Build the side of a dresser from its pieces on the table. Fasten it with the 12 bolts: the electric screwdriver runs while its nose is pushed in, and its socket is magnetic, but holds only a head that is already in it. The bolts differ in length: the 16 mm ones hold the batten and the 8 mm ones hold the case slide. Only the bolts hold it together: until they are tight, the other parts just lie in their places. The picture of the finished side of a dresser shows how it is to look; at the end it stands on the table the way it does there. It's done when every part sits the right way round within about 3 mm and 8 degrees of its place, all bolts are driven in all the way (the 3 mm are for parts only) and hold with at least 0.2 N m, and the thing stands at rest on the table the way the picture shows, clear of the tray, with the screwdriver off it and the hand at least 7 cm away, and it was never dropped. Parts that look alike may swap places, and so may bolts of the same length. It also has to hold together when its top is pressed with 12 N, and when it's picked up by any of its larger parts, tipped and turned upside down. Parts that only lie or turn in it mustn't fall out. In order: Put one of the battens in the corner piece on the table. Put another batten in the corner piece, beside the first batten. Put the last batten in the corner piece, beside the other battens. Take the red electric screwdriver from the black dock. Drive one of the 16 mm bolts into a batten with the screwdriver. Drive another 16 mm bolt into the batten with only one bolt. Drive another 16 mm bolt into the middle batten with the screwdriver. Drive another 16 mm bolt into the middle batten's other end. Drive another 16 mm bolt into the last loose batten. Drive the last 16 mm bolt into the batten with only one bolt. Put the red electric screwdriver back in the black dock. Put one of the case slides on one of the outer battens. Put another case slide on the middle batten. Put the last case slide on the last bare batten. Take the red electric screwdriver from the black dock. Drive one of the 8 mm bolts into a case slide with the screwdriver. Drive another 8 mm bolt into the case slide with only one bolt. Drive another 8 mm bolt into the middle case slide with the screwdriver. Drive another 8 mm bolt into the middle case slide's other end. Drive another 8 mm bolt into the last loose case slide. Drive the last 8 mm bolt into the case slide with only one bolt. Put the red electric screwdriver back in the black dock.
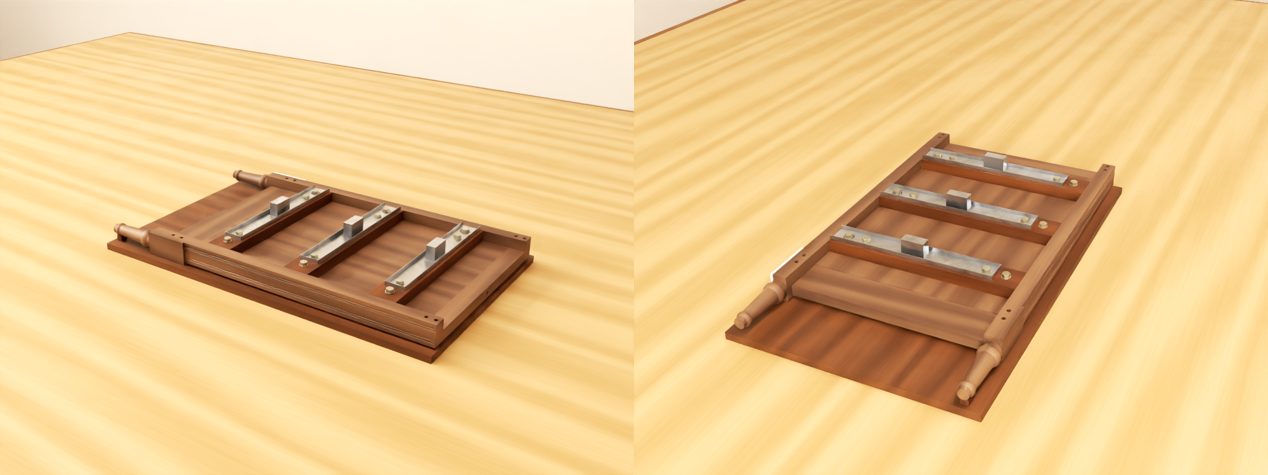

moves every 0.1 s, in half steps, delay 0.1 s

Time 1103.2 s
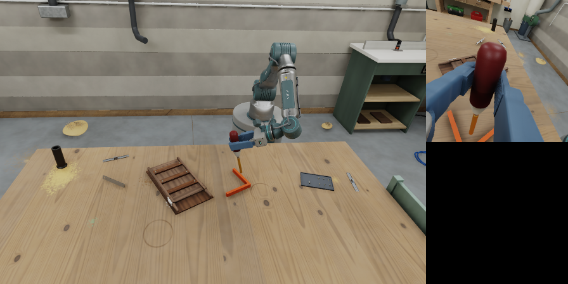C534 R524669495410540517518500598032e581595567

R611496500501488508500
R611498499501488508500
R610496498499488508500
R608498499499486508500
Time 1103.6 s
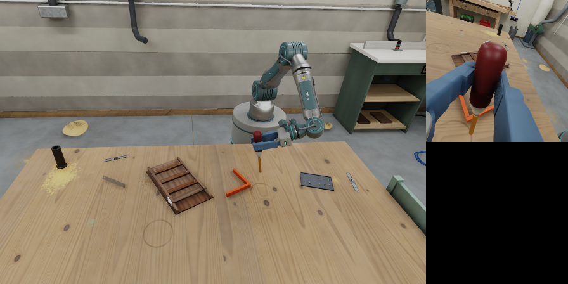C534 R551669495406534507508500600032e596595569

R608500499501486508500
R608502500500488508500
R606502499500488508500
R606506499500486508500
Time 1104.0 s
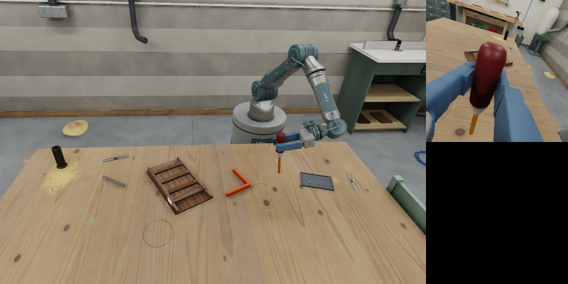C534 R571669495404529498499501600032e605597570

R606508500500486508500
R604512501497486508500
R602514501497486508500
R592520503499484508500
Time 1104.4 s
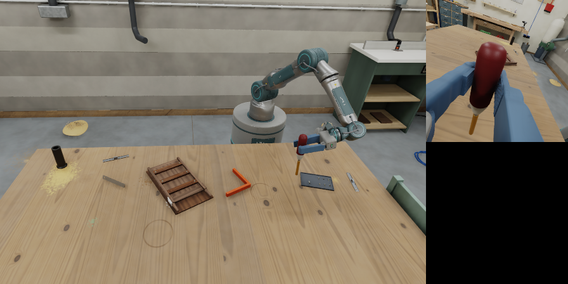C534 R593671494403523489488501599032e618603570

R576524505499486508500
R550526503499490506500
R528530504
R512524503500498500500
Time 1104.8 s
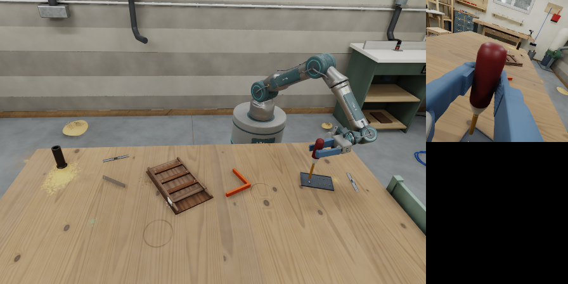C534 R611677495404517479478500598032e629610570

R503510503
hold
hold
hold
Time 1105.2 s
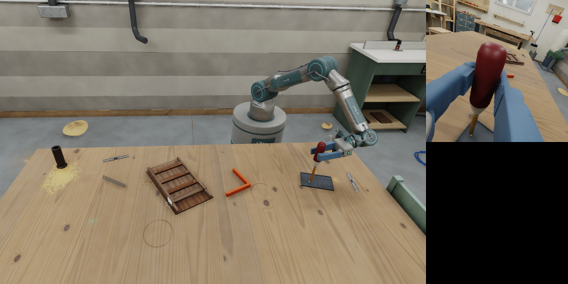C534 R612680495404517478478500598032e630611570

hold
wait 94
R498500502
R499506504
R499512504498500502500
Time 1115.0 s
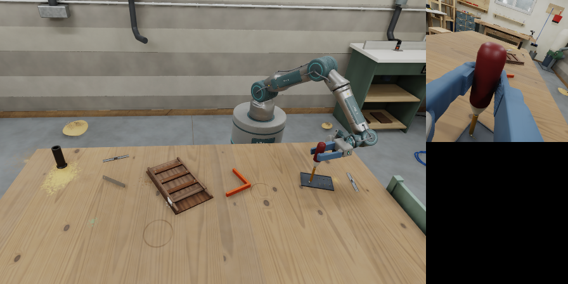C534 R612681495404517478478500598032e630611570

R499514504
R497512503500500500500
R498506502
R498502502
